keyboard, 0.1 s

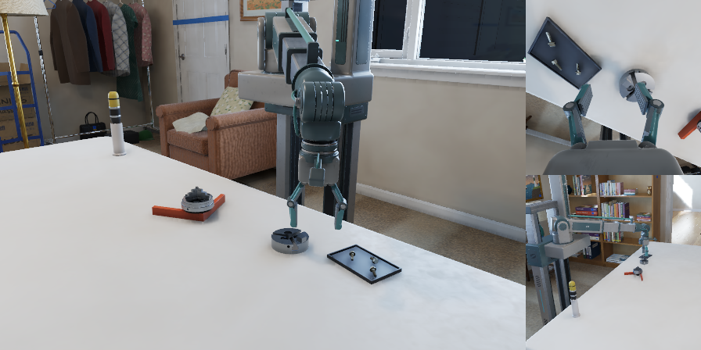R 101 339 751, 0 100 0, -99 0 11, 70. Base. Camera 405, 0 31 95, 100 0 0

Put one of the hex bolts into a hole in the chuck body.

> d16 f3 s11
